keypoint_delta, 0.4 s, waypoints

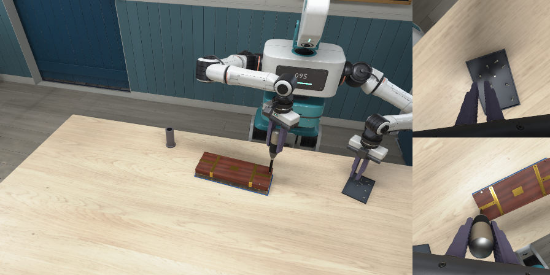R 260 727 867, 1 100 1, -59 0 80, 37. L 621 893 878, 0 100 -1, 68 -1 -73, 13. Base. Camera 938, 0 62 78, 100 0 0

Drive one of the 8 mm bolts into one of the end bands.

R501520500478500529522500469 L500500500 B500500500
